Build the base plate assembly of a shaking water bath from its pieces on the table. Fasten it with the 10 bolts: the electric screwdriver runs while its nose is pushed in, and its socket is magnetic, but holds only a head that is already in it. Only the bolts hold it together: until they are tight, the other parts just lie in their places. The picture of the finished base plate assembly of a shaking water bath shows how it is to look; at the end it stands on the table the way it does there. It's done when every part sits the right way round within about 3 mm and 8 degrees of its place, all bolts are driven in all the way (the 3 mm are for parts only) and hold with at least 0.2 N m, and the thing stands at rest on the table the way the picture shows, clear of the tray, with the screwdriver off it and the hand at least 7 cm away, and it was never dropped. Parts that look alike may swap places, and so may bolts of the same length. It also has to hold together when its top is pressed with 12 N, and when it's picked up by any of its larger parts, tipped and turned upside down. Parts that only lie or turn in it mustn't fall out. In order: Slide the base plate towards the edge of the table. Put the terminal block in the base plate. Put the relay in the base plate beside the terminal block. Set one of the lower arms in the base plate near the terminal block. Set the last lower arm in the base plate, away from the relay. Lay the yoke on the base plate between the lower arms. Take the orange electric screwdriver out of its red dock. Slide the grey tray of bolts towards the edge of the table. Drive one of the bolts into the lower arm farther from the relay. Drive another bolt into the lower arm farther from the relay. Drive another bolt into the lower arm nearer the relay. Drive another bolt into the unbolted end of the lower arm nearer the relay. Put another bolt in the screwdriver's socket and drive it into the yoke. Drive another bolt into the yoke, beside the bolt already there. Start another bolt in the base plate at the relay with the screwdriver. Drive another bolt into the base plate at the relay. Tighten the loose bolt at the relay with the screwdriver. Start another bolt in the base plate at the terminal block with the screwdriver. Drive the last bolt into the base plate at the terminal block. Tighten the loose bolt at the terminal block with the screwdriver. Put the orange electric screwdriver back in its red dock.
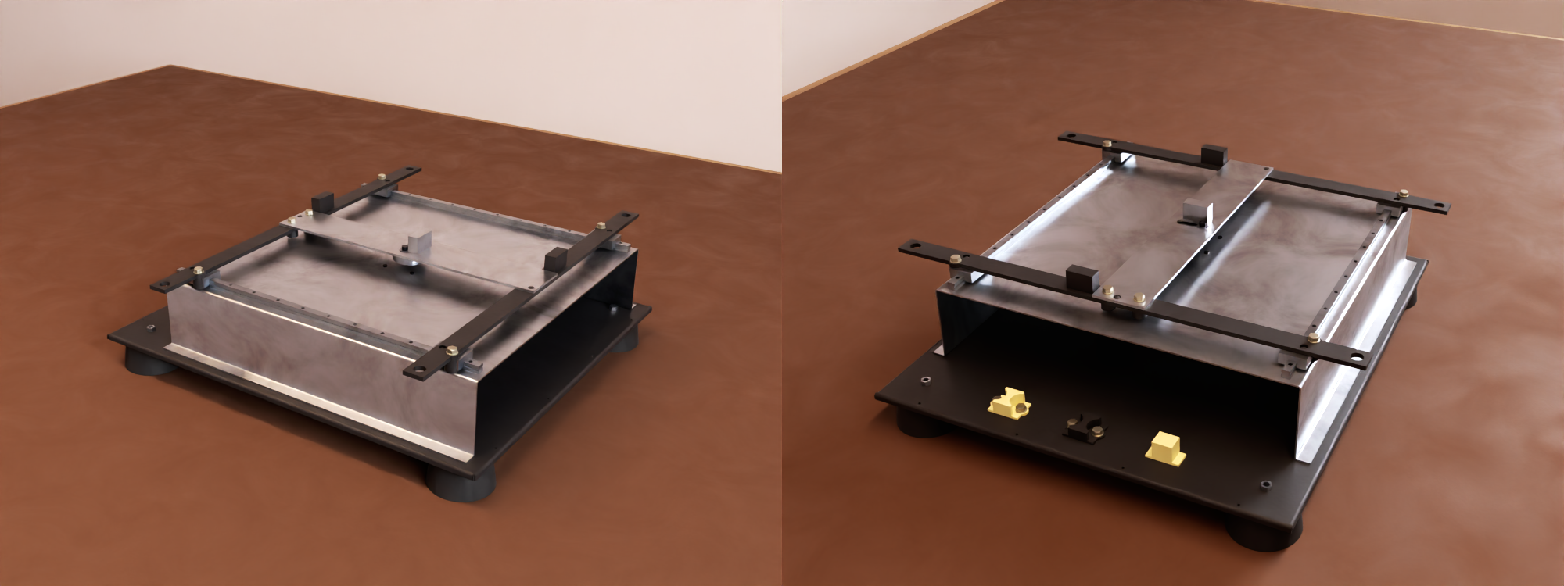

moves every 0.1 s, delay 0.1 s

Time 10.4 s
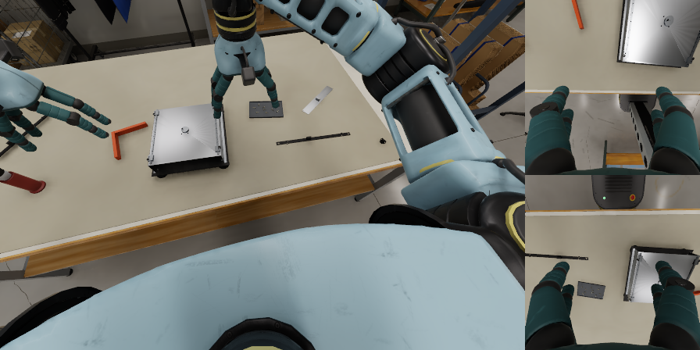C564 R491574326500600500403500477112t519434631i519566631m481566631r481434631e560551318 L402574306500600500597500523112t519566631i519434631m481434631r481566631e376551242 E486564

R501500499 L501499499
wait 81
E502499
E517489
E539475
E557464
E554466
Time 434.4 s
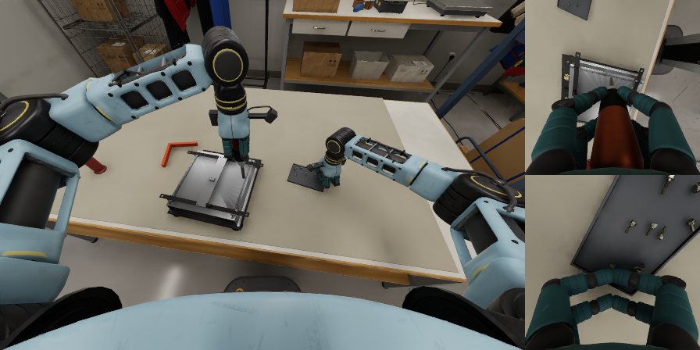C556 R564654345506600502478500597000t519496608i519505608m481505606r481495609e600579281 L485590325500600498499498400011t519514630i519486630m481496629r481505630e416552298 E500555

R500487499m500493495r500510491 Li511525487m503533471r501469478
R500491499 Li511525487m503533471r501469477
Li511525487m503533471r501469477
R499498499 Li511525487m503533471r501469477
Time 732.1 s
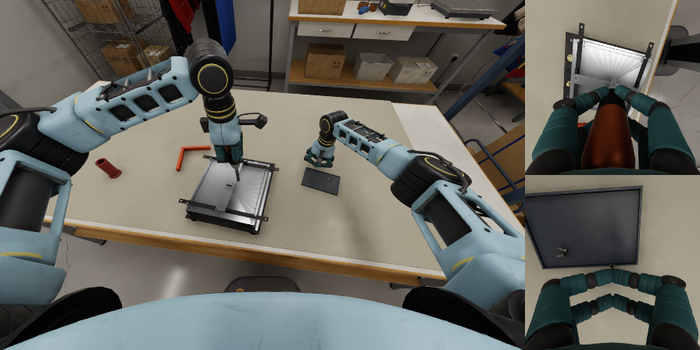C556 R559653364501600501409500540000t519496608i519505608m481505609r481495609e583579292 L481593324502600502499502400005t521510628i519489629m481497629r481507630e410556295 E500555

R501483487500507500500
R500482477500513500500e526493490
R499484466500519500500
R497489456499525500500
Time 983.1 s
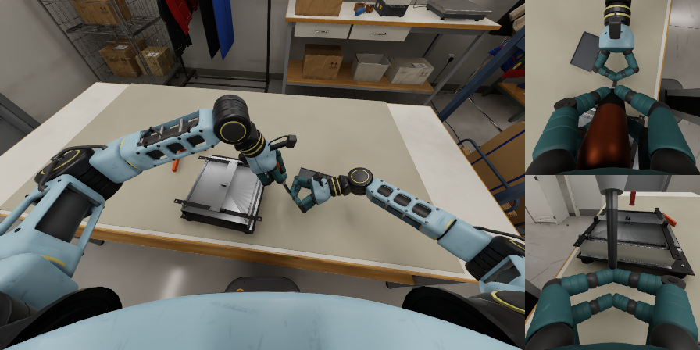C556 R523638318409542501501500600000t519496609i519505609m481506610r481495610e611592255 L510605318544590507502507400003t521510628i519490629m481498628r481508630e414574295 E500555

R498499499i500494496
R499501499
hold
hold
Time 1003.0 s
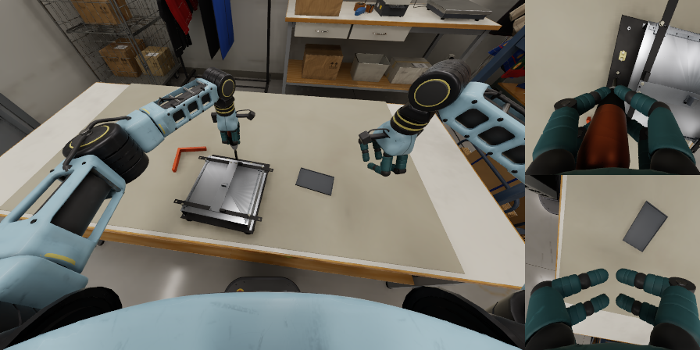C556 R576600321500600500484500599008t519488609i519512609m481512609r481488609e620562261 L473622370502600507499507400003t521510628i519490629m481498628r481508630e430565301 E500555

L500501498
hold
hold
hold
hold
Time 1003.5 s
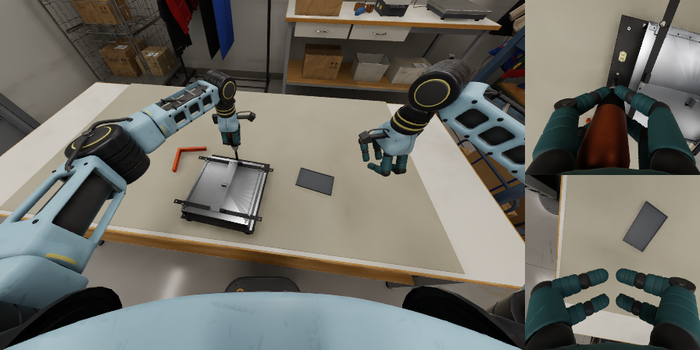C556 R576600321500600500484500599008t519488609i519512609m481512609r481488609e620562261 L473623370502600507499507400003t521510628i519490629m481498628r481508630e430566301 E500555

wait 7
L498499498
L498500497
L498501497
L498501498
L499502498
L499502498
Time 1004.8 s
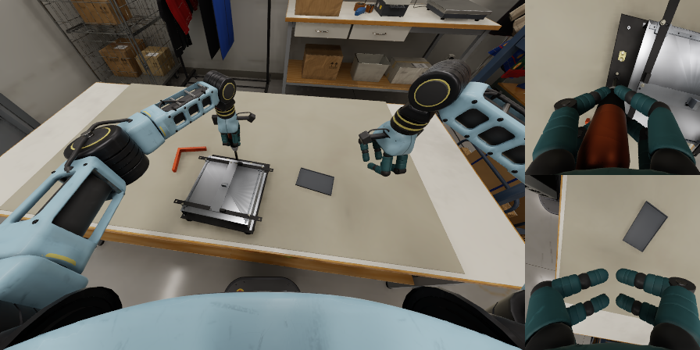C556 R576600321500600500484500599008t519488609i519512609m481512609r481488609e620562261 L473623369502600507499507400003t521510628i519490629m481498628r481508630e429566301 E500555

hold
hold
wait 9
L499500499
L499502499
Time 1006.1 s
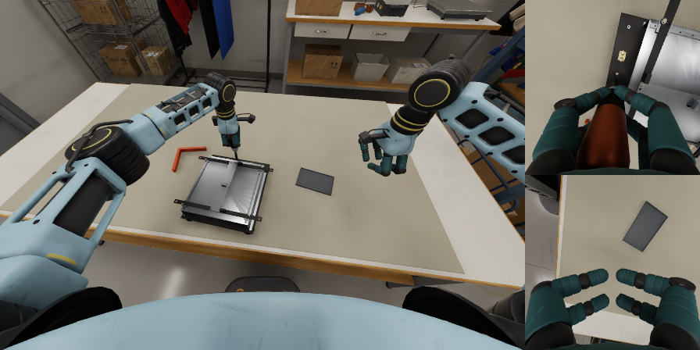C556 R576600321500600500484500599008t519488609i519512609m481512609r481488609e620562261 L472624369502600507499507400003t521510628i519490629m481498628r481508630e429567300 E500555

L499504499
L499504498
L499505498
hold
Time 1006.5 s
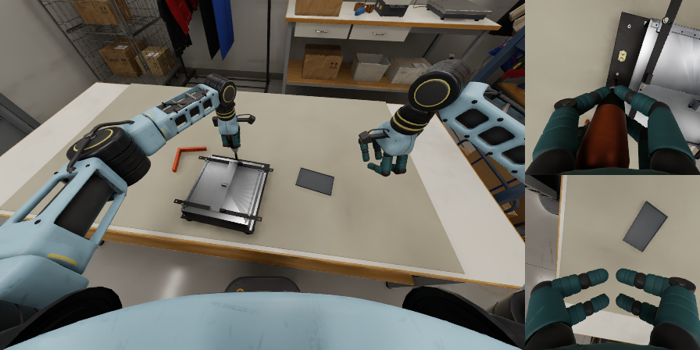C556 R576600321500600500484500599008t519488609i519512609m481512609r481488609e620562261 L472625370502600507499507400003t521510628i519490629m481498628r481508630e430568301 E500555

hold
L499502498
L499502498
L499503499
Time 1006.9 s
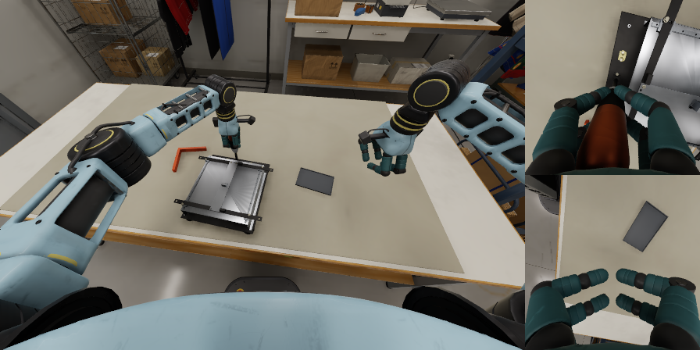C556 R576600321500600500484500599008t519488609i519512609m481512609r481488609e620562262 L472626370502600508499508400003t521510628i519490629m481498628r481508630e430568301 E500555

hold
hold
L499503499
L498503499
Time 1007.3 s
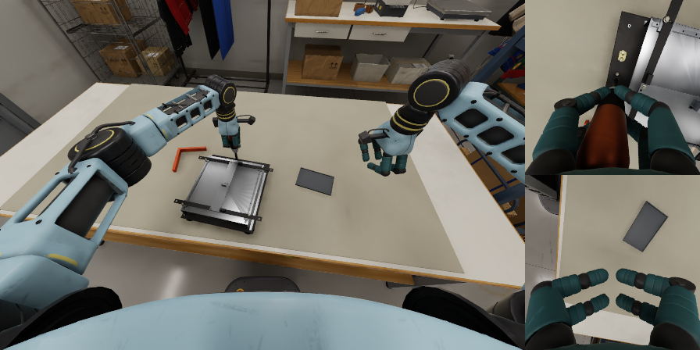C556 R576600321500600500484500599008t519488609i519512609m481512609r481488609e620562262 L472626370502600508499508400003t521510628i519490629m481498628r481508630e430568301 E500555

R499499499 L498503498
L499503498
hold
hold
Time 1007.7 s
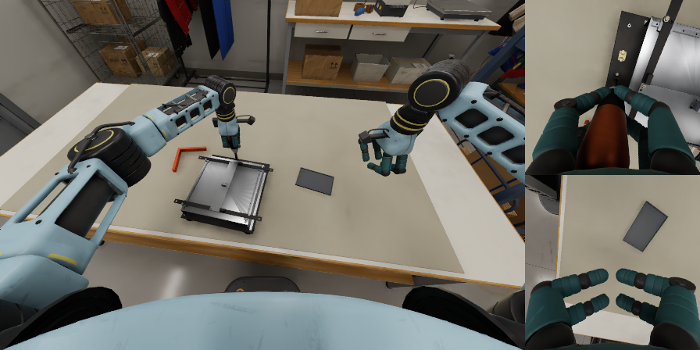C556 R576600321500600500484500599008t519488609i519512609m481512609r481488609e620562262 L472626370502600508499508400003t521510628i519490629m481498628r481508630e430568301 E500555

L499503499
hold
hold
L499503499
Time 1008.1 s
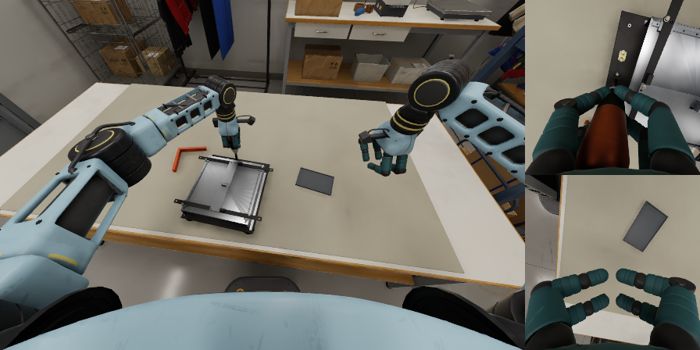C556 R576600321500600500484500599008t519488609i519512609m481512609r481488609e620562262 L472626370502600508499508400003t521510628i519490629m481498628r481508630e430568301 E500555

hold
L499503498
L499503498
hold
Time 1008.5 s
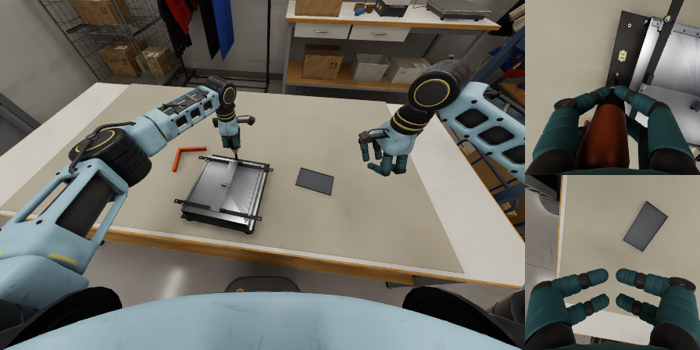C556 R576600321500600500484500599008t519488609i519512609m481512609r481488609e620562262 L472626370502600507499507400003t521510628i519490629m481498628r481508630e430568301 E500555

L499503499
hold
L499503499
hold
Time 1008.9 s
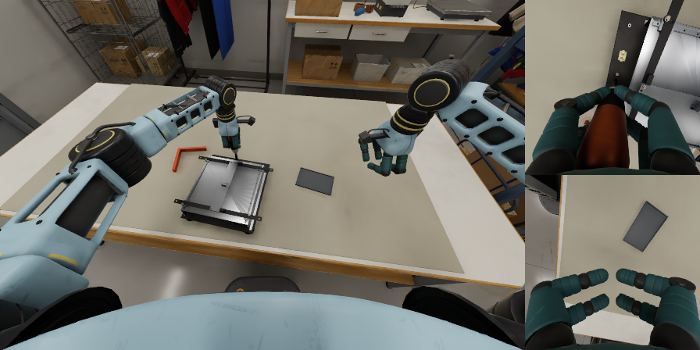C556 R576600321500600500484500599008t519488609i519512609m481512609r481488609e620562262 L472627370502600508499508400003t521510628i519490629m481498628r481508630e430568301 E500555

hold
L499503498
hold
hold
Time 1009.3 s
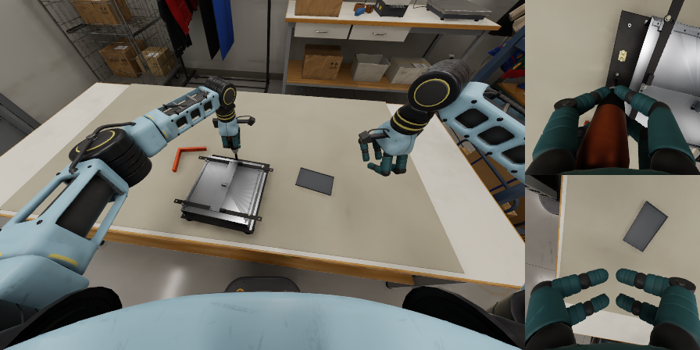C556 R576600321500600500484500599008t519488609i519512609m481512609r481488609e620562262 L472627370502600507499507400003t521510628i519490629m481498628r481508630e430568301 E500555

L499503499
hold
hold
Lr500467478
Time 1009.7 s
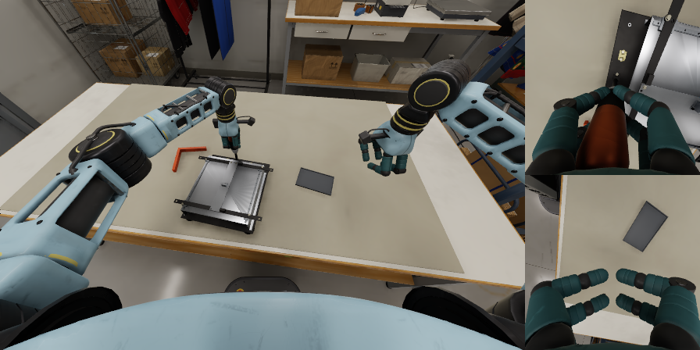C556 R576600321500600500484500599008t519488609i519512609m481512609r481488609e620562262 L472627370502600508499508400002t522508627i519490629m481499628r481509631e430568301 E500555

hold
hold
L500503499500500500500
hold
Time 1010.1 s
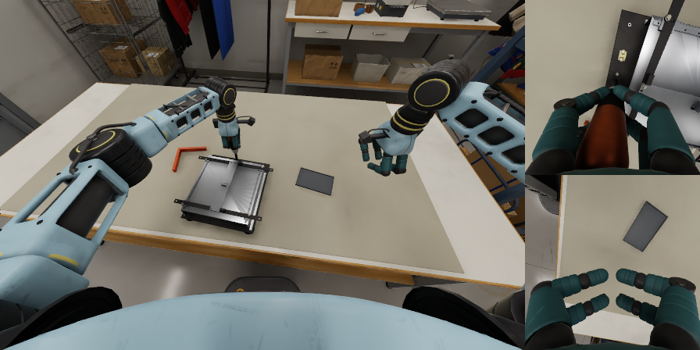C556 R576600321500600500484500599008t519488609i519512609m481512609r481488609e620562262 L472627370502600507499507400002t522508627i519490629m481499628r481508631e430568301 E500555

Le524546489
hold
hold
hold
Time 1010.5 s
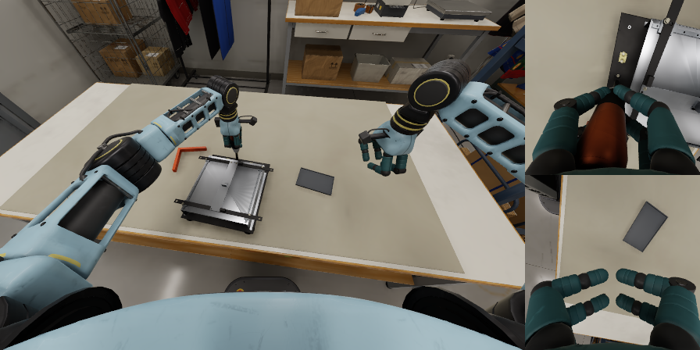C556 R576600321500600500484500599008t519488609i519512609m481512609r481488609e621562261 L473626370502600508498508400003t522509628i519490629m481499628r481508631e436578298 E500555

hold
L498502497m500524483
L499498498
L499494497
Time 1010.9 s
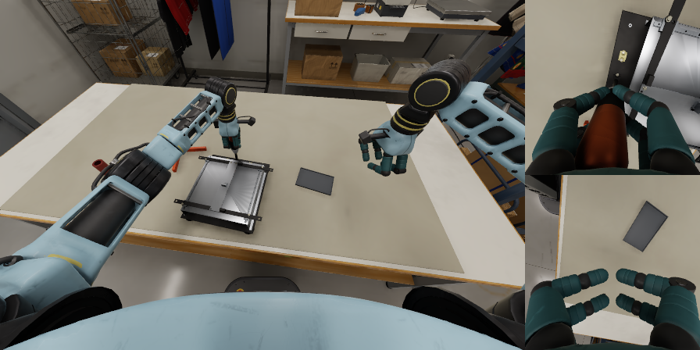C556 R576600321500600500484500599008t519488609i519512609m481512609r481488609e620562262 L472627370502600508499508400002t522508627i519489629m481499628r481509631e435580298 E500555

L499491497
L499489497
L499488498
L499490498
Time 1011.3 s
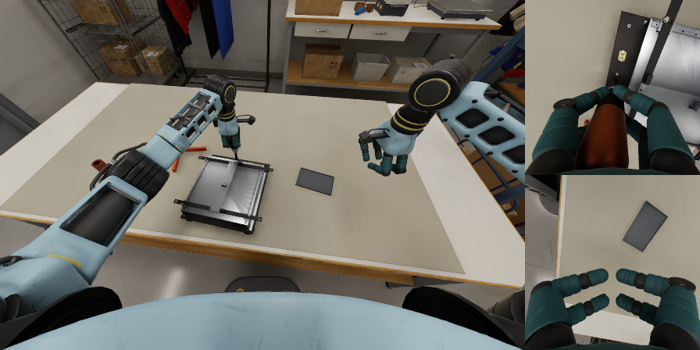C556 R576600321500600500484500599008t519488609i519512609m481512609r481488609e620562261 L472624369502600507499507400002t522508627i519489629m481499628r481508631e435579297 E500555

L502494498
L507496497
L510498496
L511499496
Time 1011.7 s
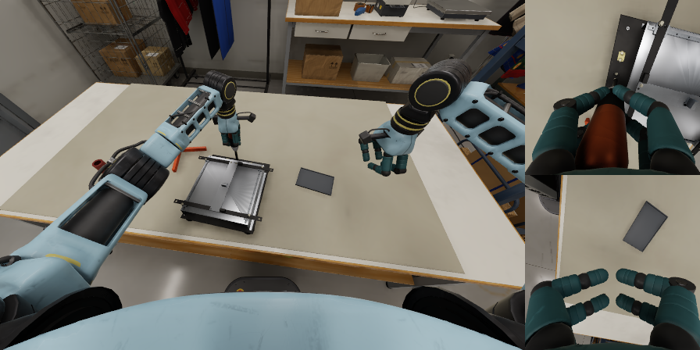C556 R576600321500600500484500599008t519488609i519512609m481512609r481488609e620562261 L473623369502600507499507400002t522508627i519489629m481499628r481508631e435579298 E500555

L508501497
L504502498
L501503498
L499502499
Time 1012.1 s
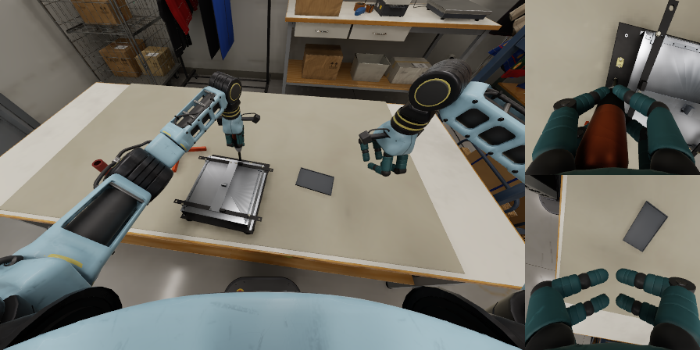C556 R576600321500600500484500599008t519488609i519512609m481512609r481488609e620562261 L476623368502600507499507400002t522508627i519489629m481499628r481508631e437579298 E500555

L498502499
hold
hold
hold
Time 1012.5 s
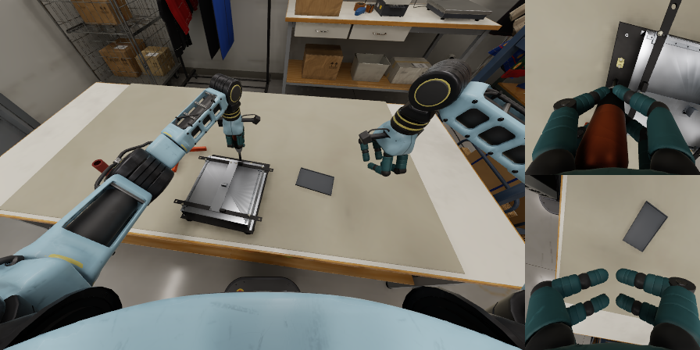C556 R576600321500600500484500599008t519488609i519512609m481512609r481488609e620562261 L476625368502600507499507400002t522508627i519489629m481499628r481508631e438579298 E500555

hold
hold
hold
hold
